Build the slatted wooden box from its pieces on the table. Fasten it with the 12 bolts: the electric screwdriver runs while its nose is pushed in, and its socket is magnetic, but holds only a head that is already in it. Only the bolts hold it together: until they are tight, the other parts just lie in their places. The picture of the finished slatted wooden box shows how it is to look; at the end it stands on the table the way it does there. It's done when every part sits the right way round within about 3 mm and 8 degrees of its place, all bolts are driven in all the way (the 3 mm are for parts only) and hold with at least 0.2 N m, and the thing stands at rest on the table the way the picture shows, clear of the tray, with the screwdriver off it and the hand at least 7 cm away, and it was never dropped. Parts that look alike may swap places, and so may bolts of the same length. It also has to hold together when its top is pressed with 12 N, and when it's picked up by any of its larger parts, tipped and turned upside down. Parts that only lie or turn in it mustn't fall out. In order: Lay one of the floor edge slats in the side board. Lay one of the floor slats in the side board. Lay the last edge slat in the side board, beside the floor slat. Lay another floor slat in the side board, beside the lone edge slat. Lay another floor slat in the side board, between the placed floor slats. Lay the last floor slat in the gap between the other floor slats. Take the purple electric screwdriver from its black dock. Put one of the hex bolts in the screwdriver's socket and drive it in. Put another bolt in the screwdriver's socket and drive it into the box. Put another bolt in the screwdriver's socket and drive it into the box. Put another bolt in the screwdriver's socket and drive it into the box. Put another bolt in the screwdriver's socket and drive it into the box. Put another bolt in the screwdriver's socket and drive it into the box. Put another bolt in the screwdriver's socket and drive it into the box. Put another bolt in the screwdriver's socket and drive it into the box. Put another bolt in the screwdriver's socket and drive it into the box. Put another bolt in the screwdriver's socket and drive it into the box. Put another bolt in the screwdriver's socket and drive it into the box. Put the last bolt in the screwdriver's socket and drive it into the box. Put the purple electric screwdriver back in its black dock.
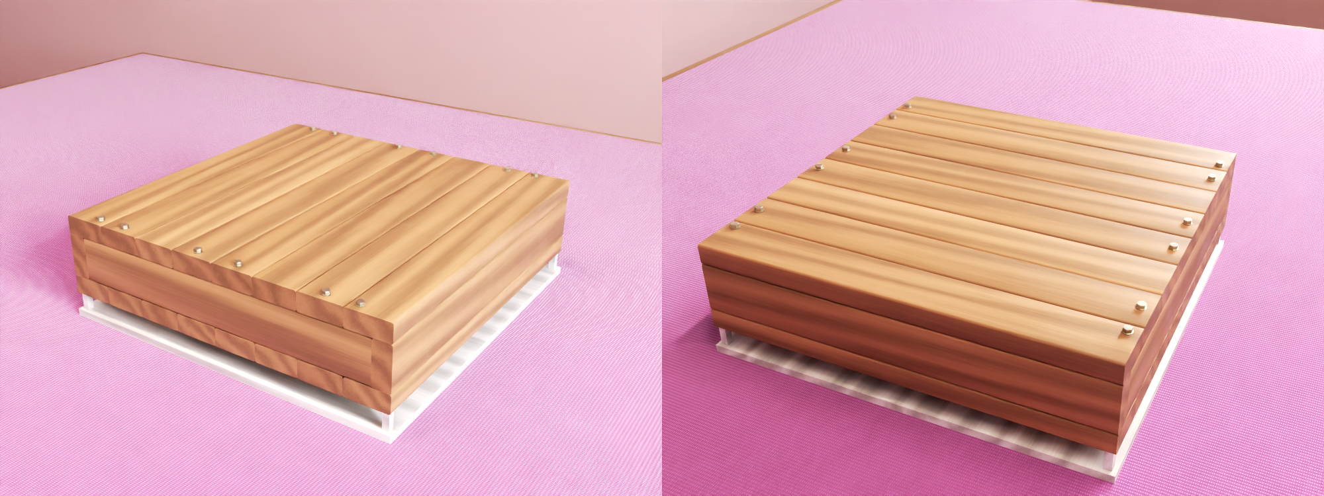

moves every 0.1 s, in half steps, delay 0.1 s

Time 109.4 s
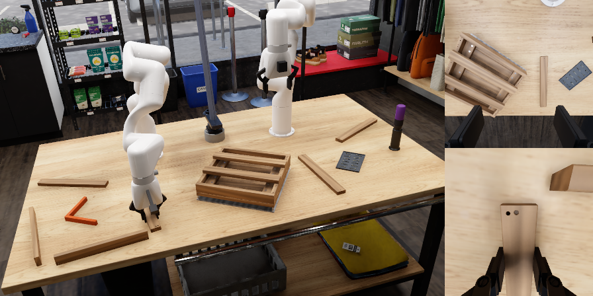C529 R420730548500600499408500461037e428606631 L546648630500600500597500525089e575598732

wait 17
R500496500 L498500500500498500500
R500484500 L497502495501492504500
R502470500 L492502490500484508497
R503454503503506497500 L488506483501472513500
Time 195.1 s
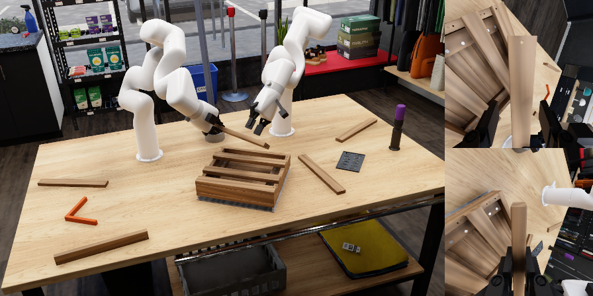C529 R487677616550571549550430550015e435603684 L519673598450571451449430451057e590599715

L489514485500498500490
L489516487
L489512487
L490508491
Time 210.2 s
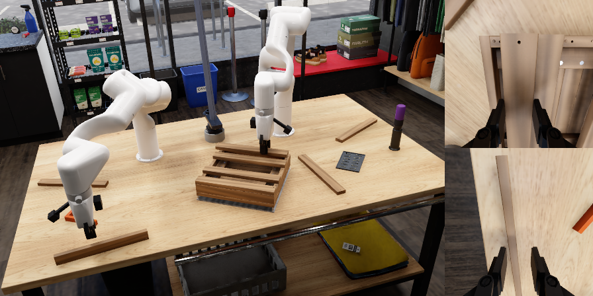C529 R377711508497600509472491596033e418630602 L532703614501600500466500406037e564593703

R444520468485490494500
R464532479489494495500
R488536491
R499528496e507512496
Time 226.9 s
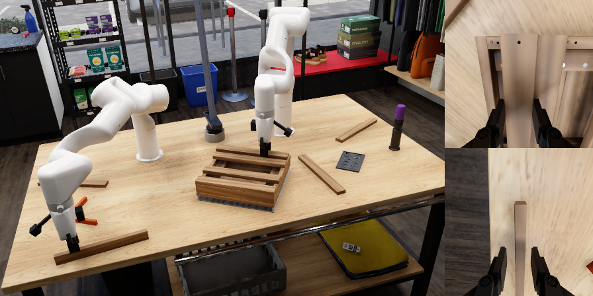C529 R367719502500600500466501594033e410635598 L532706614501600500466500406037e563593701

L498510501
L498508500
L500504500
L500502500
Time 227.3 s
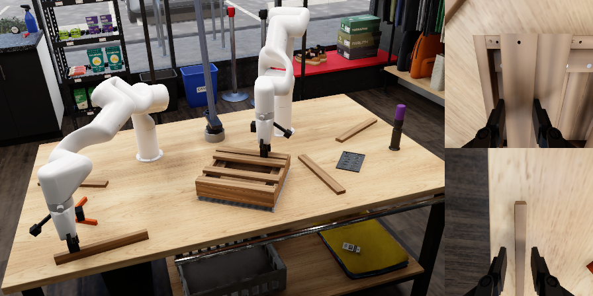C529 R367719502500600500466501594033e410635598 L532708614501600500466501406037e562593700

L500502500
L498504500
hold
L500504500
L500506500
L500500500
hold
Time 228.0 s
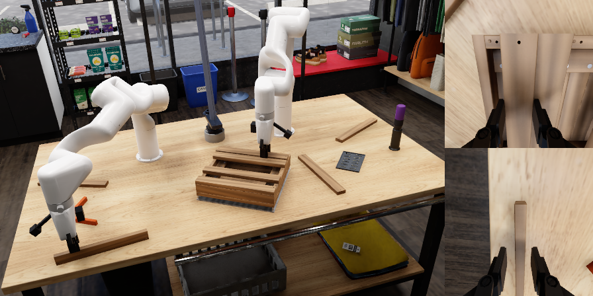C529 R367719502500600500466501594033e410635598 L532708614500600500466500406037e562593700

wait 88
L498500500500500500514
L498500500500500500508
hold
hold
hold
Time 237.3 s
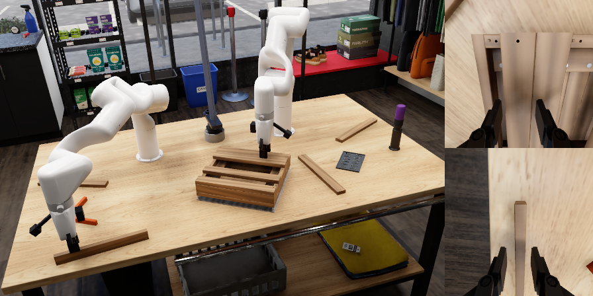C529 R367719502500600500466501594033e410635598 L532708614500600500466500406045e562593700

hold
R500504502 L502496500
R499512504 L502484500
R499520506500500500496 L502468499
R501524504 L500452498
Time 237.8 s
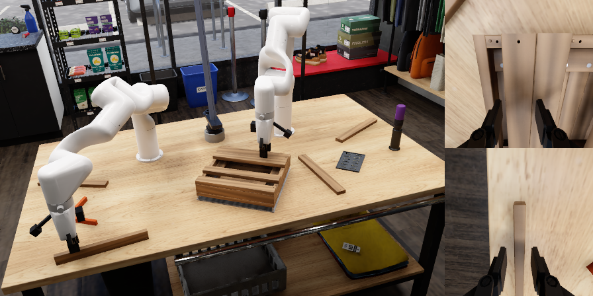C529 R366720503500600500466501594033e410635598 L532707614500600500466500406045e562593701

R502524500500500500493 L498444500
R502522499 L496440499
R500518500 L498450501
R500510500 L500460500
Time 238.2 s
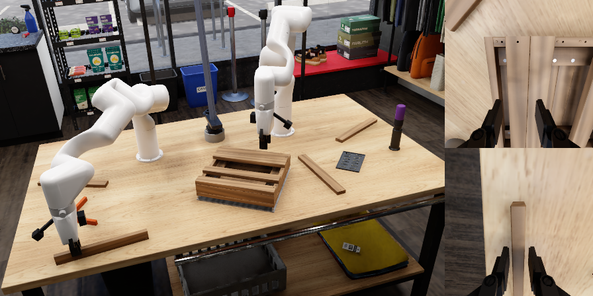C529 R367725503500600500466500594026e410637597 L532696614500600500466500406045e566593706

L500476502
hold
hold
R500500500
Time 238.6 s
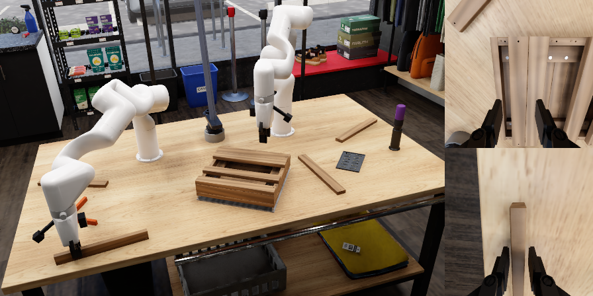C529 R367726503500600500466500594026e410637597 L532690614500600500466500406045e567593708

hold
R500500500500500500474
hold
hold
hold
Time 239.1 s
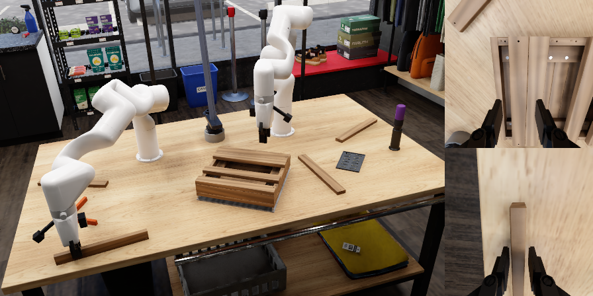C529 R367726503500600500466500594024e410637597 L532690614500600500466500406045e567593708

hold
hold
hold
hold
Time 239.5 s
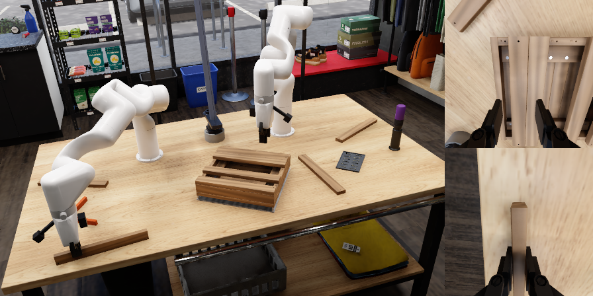C529 R367726503500600500466501594015e410637597 L532690614500600500466500406045e567593708

hold
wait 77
R500496500 L499498498502498500500
R500482500 L494494492503492503500
R503464503 L488488483506484508504
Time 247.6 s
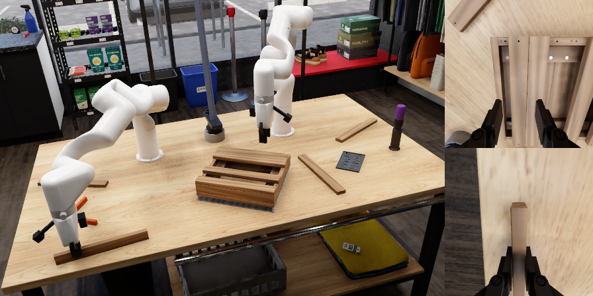C529 R367726503500600500466500594015e410637597 L532690614500600501467501406045e567593708

R511446507497498497500 L480480472512476511500
R526444519495496495500 L473474467517466514503
R547446534494494492500 L464470462521460515500
R570454544491490487500 L461468459525456516500
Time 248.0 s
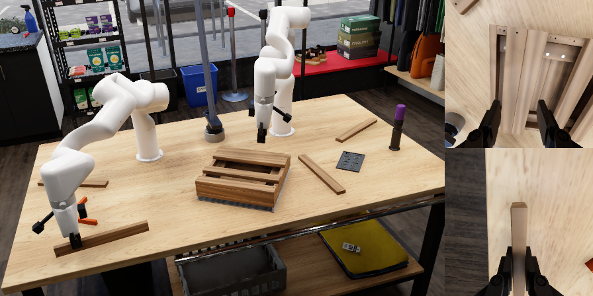C529 R369717505502600497465503593015e412631601 L528686609493599508483506402049e563593702

R576466550489488485500 L457468456527456517500
R580472553487486485500e526432568 L460466453529456515503
R589474555485486486500 L464462452532456514500
R593476558485486486500 L466464455532458512505
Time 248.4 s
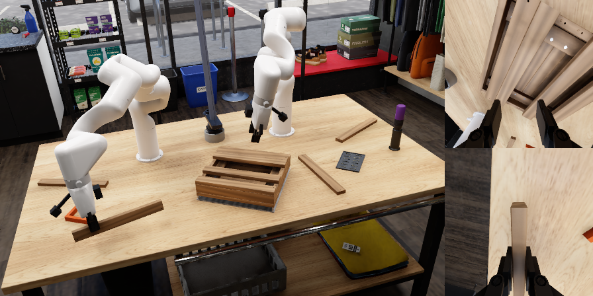C529 R384709515512599489458515589015e419615614 L519680600477595521513524404048e555595689

R591474564485488486500 L465468450534458511500
R589474565485488486500 L461472451537460509500
R592472562485486486500 L461470451539460510500
R587470556485486486500 L460468453539462508500
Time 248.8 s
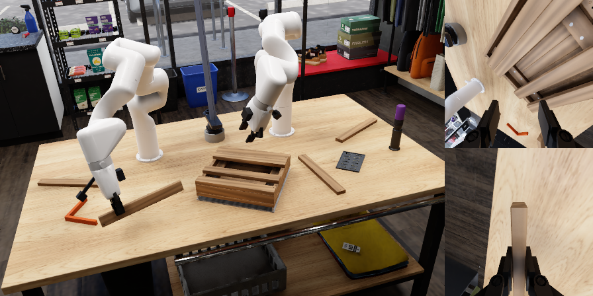C529 R403703528522595479452529583015e417602633 L512673590463586534537547420053e549602673

R587470558485486486500 L459474457540464506500
R586470560484488488500 L458488469536472505500
R590470559482488487500 L460506486524480504500
R589470557482488487500 L465522502514488503500
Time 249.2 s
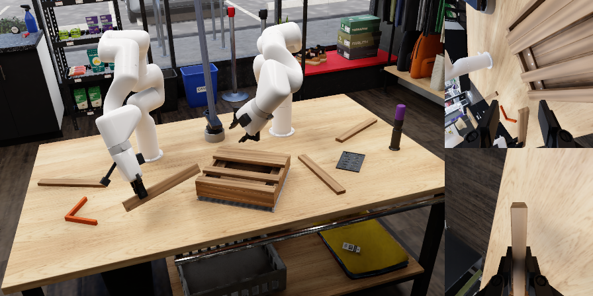C529 R421697540533590471448543574015e405594650 L503667582450575544552566447053e547612658

R590470561481486487500 L470524511
R588472561481488487500 L485520513502498500500
R589474563481488487500 L492508506
R586474560482488489500
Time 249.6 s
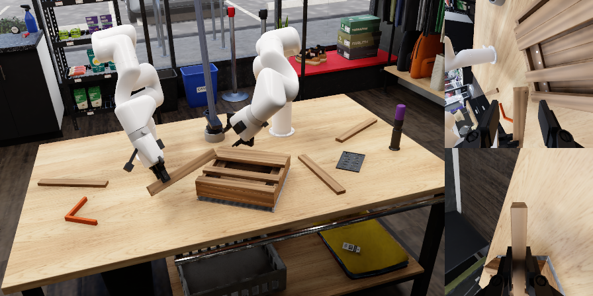C529 R440691552543582462446557562015e392593662 L498672583447571546554570454053e546613657

R587470556482488489500
R580466544483492492500
R568462523487494493500
R553460503493496494500
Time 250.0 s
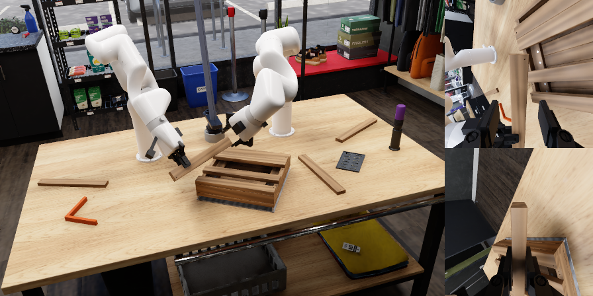C529 R457685564552573455446568550015e384595666 L497672583447571546554570454053e545613658

R535464490497498497500
R521474491
R508488494
hold
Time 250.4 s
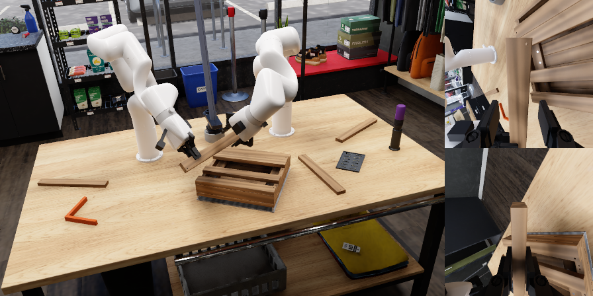C529 R465678563554570454447571546015e386594666 L497672583447571546554570454053e545613658

hold
hold
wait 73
L500502502500500500503
L495506503500500500503
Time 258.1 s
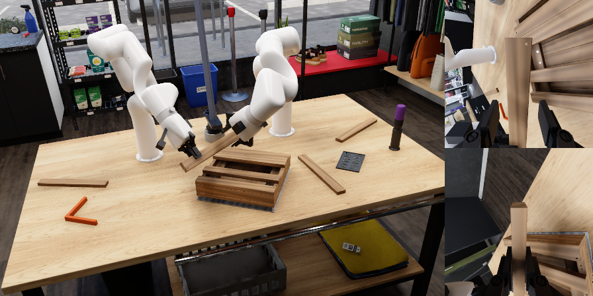C529 R466678563554570454447571546015e386594666 L497672583447571546554570454053e545613658

L492512508502500500495
L487516511
L485518513500500500490
L483516510
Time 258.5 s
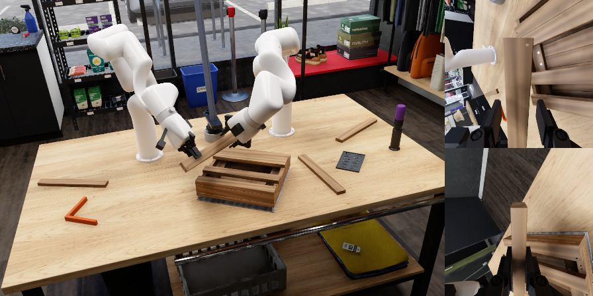C529 R466678563554570454447571546015e386594666 L495675585447571546554571455046e545613658

L485516511
L490512508
L495504503500500502500
hold
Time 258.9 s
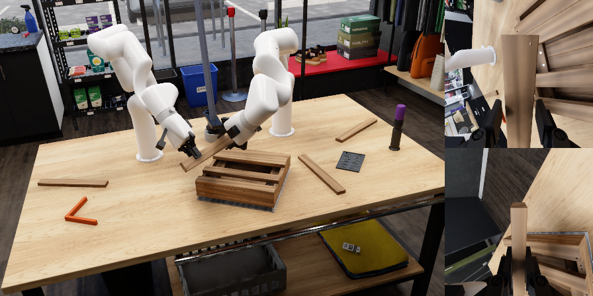C529 R466678563554570454447571546015e386594666 L492677587447571546554571454046e544612660

hold
hold
L498500501500500500460
L498500501500500500460
L500500502500500500460
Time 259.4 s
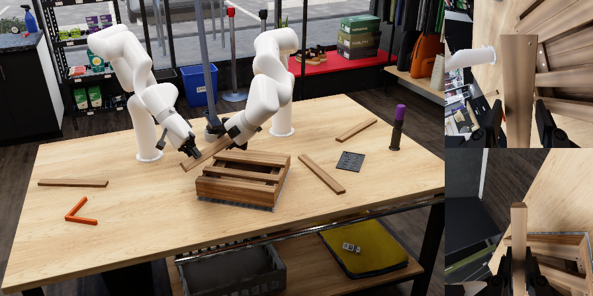C529 R466678563554570454447571546015e386594666 L492678587446571546554571454045e544612660

L500500500500500500460
L500498500500500500490
R500500500 L500500500500500500490
L500500500500500500490
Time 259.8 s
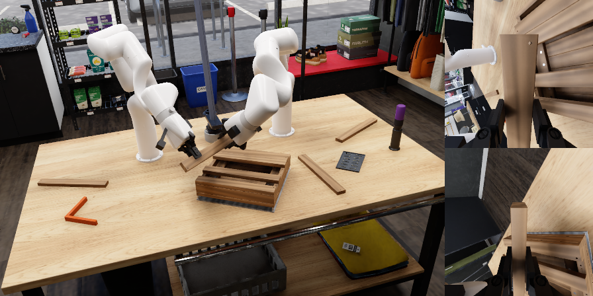C529 R466678563554570454447571546015e386594666 L492677587446571546554571454037e544612660

hold
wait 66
R500500500500500500518
hold
hold
